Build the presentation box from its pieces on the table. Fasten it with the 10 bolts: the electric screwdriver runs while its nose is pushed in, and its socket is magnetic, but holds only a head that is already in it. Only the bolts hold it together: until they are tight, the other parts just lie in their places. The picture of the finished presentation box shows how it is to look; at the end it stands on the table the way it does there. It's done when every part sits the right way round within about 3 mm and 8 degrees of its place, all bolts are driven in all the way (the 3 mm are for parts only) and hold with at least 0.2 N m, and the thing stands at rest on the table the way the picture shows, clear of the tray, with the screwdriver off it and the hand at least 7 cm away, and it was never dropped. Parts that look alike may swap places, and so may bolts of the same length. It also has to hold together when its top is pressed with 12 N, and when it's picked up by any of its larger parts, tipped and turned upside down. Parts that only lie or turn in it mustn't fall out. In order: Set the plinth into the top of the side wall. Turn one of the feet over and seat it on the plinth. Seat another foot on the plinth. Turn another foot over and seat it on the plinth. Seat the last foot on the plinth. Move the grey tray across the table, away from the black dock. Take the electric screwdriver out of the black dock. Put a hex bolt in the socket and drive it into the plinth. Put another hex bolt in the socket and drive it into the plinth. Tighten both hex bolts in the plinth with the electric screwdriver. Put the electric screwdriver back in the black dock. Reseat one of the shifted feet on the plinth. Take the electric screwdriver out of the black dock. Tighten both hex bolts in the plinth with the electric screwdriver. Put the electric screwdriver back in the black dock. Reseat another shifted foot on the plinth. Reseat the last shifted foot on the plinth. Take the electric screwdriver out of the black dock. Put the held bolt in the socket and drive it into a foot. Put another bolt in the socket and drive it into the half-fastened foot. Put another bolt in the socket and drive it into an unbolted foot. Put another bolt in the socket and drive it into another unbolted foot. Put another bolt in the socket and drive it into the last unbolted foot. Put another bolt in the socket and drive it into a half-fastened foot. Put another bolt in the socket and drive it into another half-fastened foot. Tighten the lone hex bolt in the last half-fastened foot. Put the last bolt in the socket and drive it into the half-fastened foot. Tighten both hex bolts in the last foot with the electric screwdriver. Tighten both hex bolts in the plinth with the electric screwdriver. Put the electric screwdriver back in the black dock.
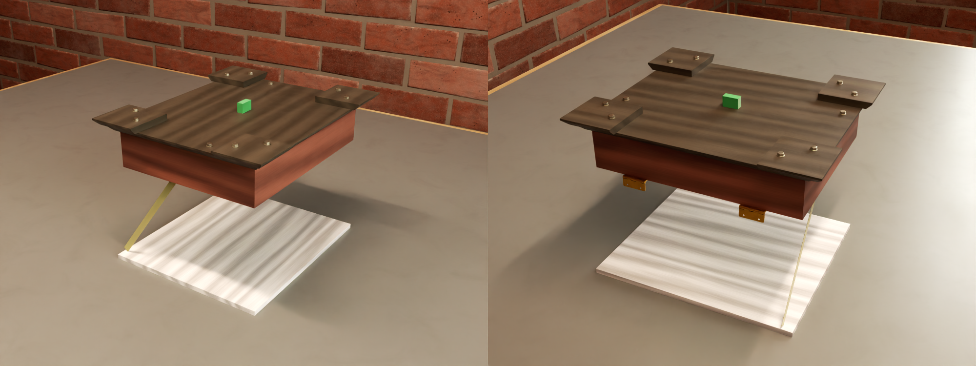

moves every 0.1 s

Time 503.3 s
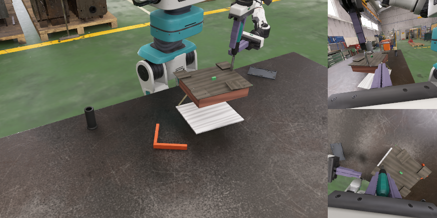C537 R573627527494600505437501423027e502556518 L578650559427514433433500574002e630627678

R500500499499514500500
R501500500499513500500
R502501501500513500500
R501501502500514500500
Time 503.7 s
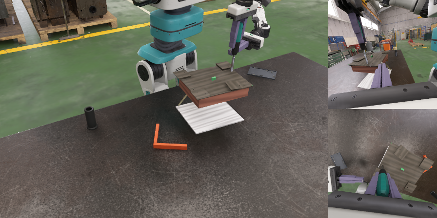C537 R573627528495600506422500438027e502556518 L578650559427514433433500574002e630627678

R500501502500514500500
R500502501500516500500
R500502500500514500500
R499502500500507501500
